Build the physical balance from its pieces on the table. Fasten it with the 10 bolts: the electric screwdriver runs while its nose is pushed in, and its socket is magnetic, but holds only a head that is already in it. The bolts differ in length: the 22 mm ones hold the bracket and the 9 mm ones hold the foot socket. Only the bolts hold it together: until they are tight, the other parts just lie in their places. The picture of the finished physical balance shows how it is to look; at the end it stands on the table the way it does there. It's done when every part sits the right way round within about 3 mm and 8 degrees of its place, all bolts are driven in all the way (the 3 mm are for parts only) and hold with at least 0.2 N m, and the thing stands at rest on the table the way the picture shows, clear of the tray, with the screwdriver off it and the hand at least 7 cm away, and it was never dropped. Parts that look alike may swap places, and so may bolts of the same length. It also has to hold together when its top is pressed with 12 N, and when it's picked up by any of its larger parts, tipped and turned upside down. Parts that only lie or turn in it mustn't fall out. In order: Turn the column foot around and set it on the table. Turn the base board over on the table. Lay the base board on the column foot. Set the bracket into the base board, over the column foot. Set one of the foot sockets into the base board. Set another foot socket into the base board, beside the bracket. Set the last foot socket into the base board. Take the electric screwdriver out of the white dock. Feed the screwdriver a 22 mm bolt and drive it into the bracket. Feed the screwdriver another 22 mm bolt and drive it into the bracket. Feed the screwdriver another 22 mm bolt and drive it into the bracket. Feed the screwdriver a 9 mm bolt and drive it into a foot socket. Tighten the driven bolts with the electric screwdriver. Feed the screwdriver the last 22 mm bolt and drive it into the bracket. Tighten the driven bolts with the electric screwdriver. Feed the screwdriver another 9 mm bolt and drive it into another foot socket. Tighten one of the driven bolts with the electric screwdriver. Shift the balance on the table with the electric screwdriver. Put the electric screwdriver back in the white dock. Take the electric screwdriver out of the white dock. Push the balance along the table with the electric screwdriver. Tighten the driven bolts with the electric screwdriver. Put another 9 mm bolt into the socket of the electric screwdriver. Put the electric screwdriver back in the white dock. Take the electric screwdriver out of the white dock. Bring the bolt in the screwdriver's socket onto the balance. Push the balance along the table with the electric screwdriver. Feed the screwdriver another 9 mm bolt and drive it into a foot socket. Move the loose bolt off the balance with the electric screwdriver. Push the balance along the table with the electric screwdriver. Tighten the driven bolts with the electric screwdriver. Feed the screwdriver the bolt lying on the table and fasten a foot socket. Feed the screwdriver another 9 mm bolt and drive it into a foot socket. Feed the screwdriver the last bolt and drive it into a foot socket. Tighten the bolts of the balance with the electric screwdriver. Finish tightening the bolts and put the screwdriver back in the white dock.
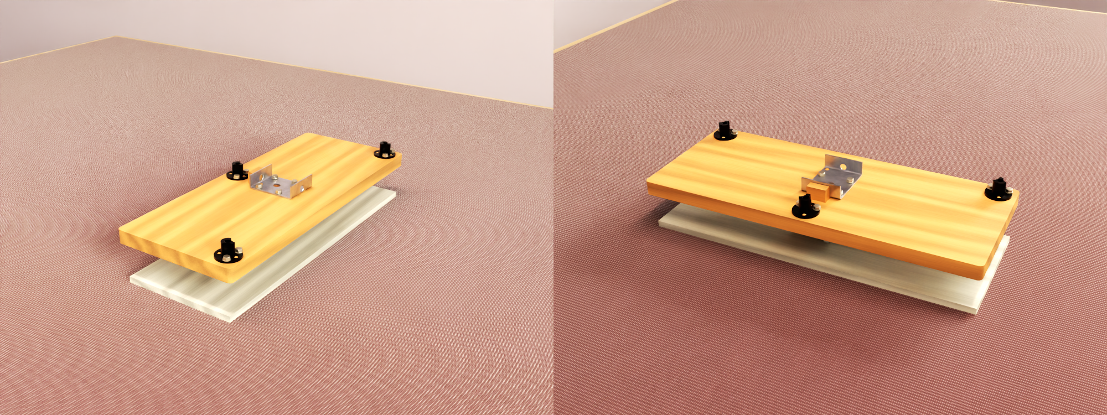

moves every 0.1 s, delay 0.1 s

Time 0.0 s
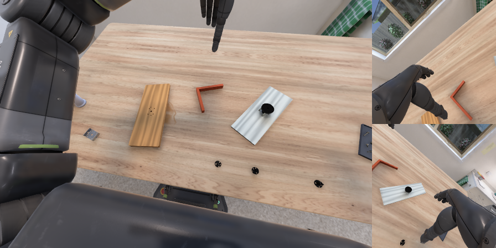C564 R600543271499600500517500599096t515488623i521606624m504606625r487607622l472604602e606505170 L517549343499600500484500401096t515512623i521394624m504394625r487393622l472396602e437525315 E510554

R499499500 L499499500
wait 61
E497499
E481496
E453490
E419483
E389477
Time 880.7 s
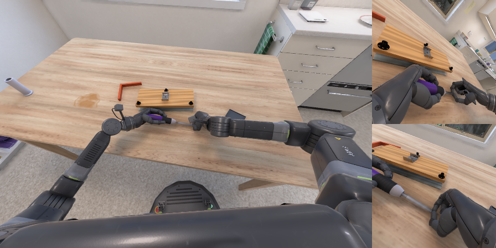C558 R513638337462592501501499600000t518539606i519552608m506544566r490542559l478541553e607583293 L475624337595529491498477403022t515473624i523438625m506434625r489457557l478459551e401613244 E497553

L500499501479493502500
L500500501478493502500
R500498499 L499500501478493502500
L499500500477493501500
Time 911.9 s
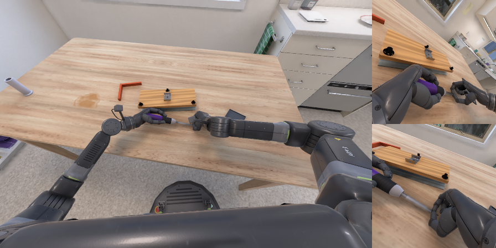C558 R513638337462592502502498600000t518538607i520551608m507544567r490541560l479540554e608583292 L476624337595530492497481402021t515473624i524439625m506435625r489457556l478459551e401613244 E497553

R510500499l500500501
R511500499i500498499m499500501l500500501
R510500499r500500501
R507499499m500500501
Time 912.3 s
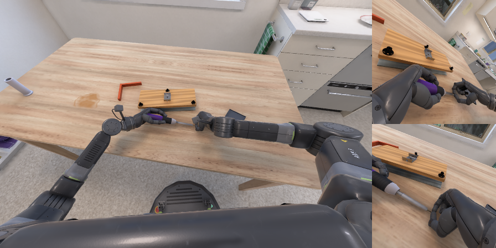C558 R518638337462592502502498600000t518538607i519551608m506543569r490541562l478540556e611582290 L476624337595530492498481402021t515473624i524439625m506435625r489457556l478459551e401613244 E497553

R504499499i500499500m500500501l501500501
hold
Rr500499501
Rm500501501
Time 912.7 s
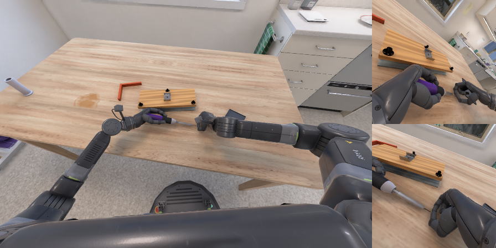C558 R519638337462592502502498600000t518538606i519550608m506543570r490541562l479540557e612582289 L475624337595530492498481402021t515473624i524439625m506435625r489457556l478459551e401613244 E497553

hold
hold
hold
hold
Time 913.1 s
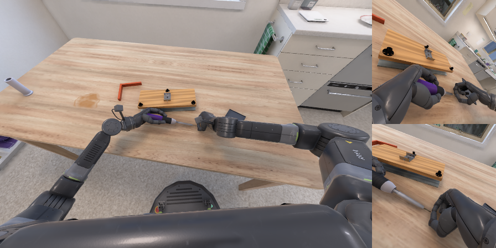C558 R519638337462592502502498600000t518538606i519550608m506544571r490540563l479540557e612582289 L475624337595530492498481402021t515473624i524439625m506435625r489457556l478459551e401613244 E497553

hold
hold
hold
hold
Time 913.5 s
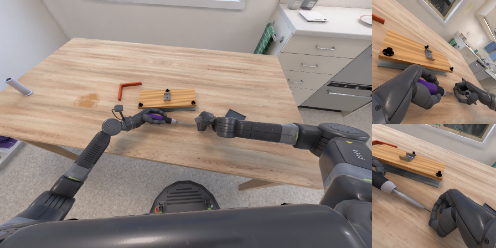C558 R519638337462592502502498600000t518538606i519550608m506544571r490540563l479540557e612582289 L475624337595530492498481402021t515473624i524439625m506435625r489457556l478459551e401613244 E497553

hold
hold
hold
hold
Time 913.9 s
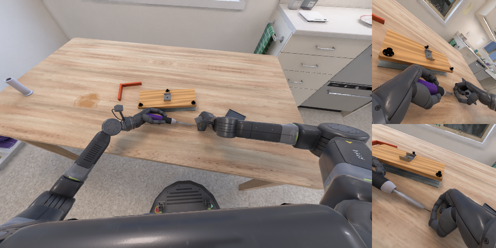C558 R519638337462592502502498600000t518538606i519550608m506544571r490540563l479540557e612582289 L475624337595530492498481402021t515473624i524439625m506435625r489457556l478459551e401613244 E497553

hold
hold
hold
hold
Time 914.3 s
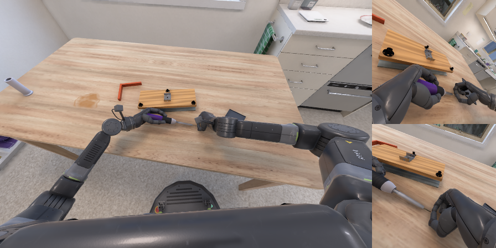C558 R519638337462592502502498600000t518538606i519550608m506544571r490540563l479540557e612582289 L475624337595530492498481402021t515473624i524439625m506435625r489457556l478459551e401613244 E497553

hold
hold
hold
hold
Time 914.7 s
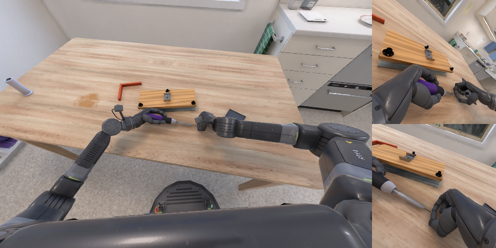C558 R519638337462592502502498600000t518538606i519550608m506544571r490540563l479540557e612582289 L475624337595530492498481402021t515473624i524439625m506435625r489457556l478459551e401613244 E497553

hold
hold
hold
hold
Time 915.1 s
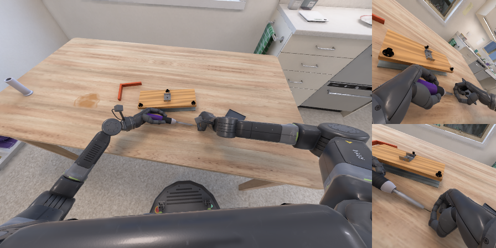C558 R519638337462592502502498600000t518538606i519550608m506544571r490540563l479540557e612582289 L475624337595530492498481402021t515473624i524439625m506435625r489457556l478459551e401613244 E497553

hold
hold
hold
hold
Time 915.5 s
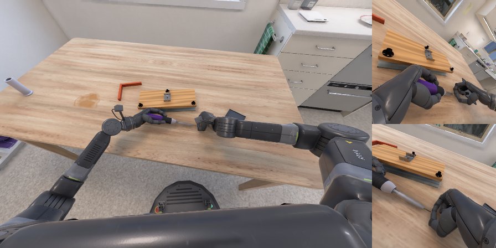C558 R519638337462592502502498600000t518538606i519550608m506544571r490540563l479540557e612582289 L475624337595530492498481402021t515473624i524439625m506435625r489457556l478459551e401613244 E497553

hold
hold
hold
hold
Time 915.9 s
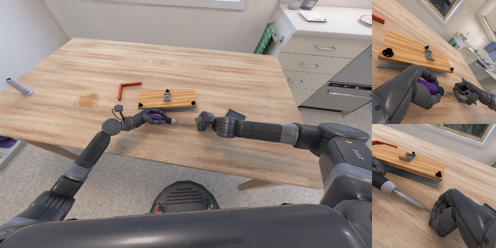C558 R519638337462592502502498600000t518538606i519550608m506544571r490540563l479540557e612582289 L475624337595530492498481402021t515473624i524439625m506435625r489457556l478459551e401613244 E497553

hold
hold
hold
hold
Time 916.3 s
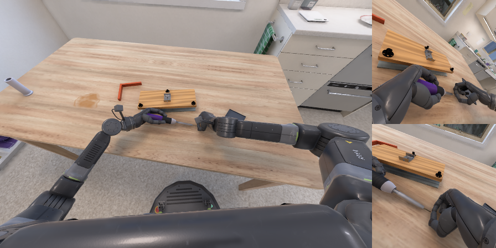C558 R519638337462592502502498600000t518538606i519550608m506544571r490540563l479540557e612582289 L475624337595530492498481402021t515473624i524439625m506435625r489457556l478459551e401613244 E497553

hold
hold
hold
hold
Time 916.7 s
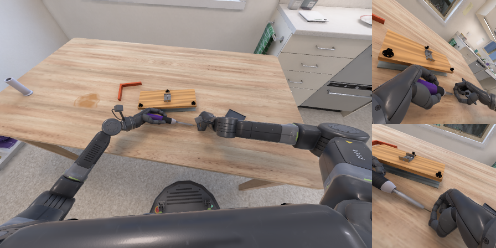C558 R519638337462592502502498600000t518538606i519550608m506544571r490540563l479540557e612582289 L475624337595530492498481402021t515473624i524439625m506435625r489457556l478459551e401613244 E497553

hold
hold
hold
hold
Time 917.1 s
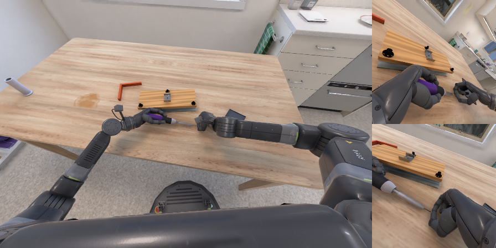C558 R519638337462592502502498600000t518538606i519550608m506544571r490540563l479540557e612582289 L475624337595530492498481402021t515473624i524439625m506435625r489457556l478459551e401613244 E497553

hold
hold
hold
hold
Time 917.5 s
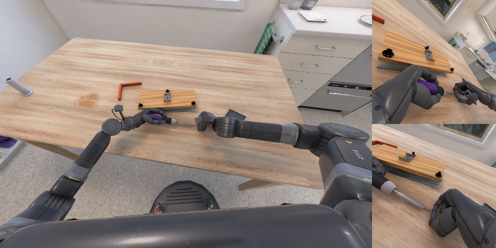C558 R519638337462592502502498600000t518538606i519550608m506544571r490540563l479540557e612582289 L475624337595530492498481402021t515473624i524439625m506435625r489457556l478459551e401613244 E497553

hold
hold
hold
hold
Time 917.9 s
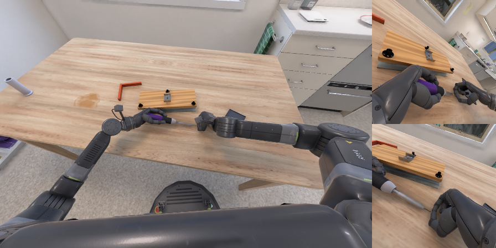C558 R519638337462592502502498600000t518538606i519550608m506544571r490540563l479540557e612582289 L475624337595530492498481402021t515473624i524439625m506435625r489457556l478459551e401613244 E497553

hold
hold
hold
Lt502476492
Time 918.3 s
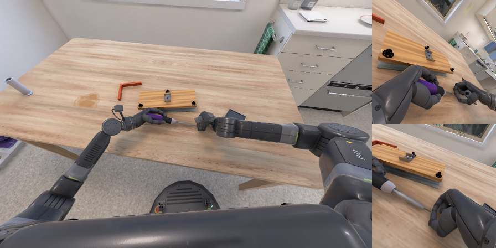C558 R519638337462592502502498600000t518538606i519550608m506544571r490540563l479540557e612582289 L475624337595530492498481402021t515473624i524439625m506435625r489457556l478459551e401613244 E497553

hold
hold
hold
hold
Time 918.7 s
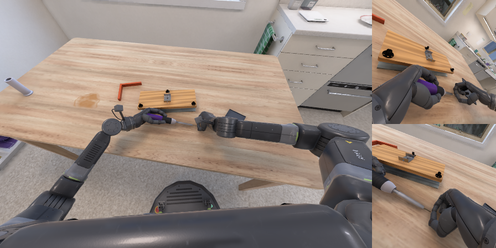C558 R519638337462592502502498600000t518538606i519550608m506544571r490540563l479540557e612582289 L475624337595530492498481402021t515473624i524439625m506435625r489457556l478459551e401613244 E497553

hold
hold
hold
hold
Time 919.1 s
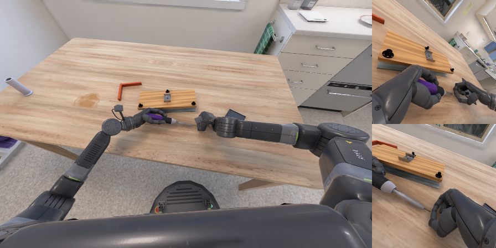C558 R519638337462592502502498600000t518538606i519550608m506544571r490540563l479540557e612582289 L475624337595530492498481402021t515473624i524439625m506435625r489457556l478459551e401613244 E497553

hold
Lt501476492
hold
hold
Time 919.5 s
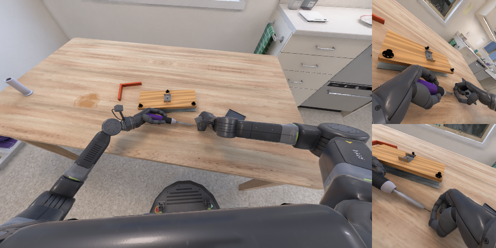C558 R519638337462592502502498600000t518538606i519550608m506544571r490540563l479540557e612582289 L475624337595530492498481402021t515473624i524439625m506435625r489457556l478459551e401613244 E497553

hold
hold
hold
hold
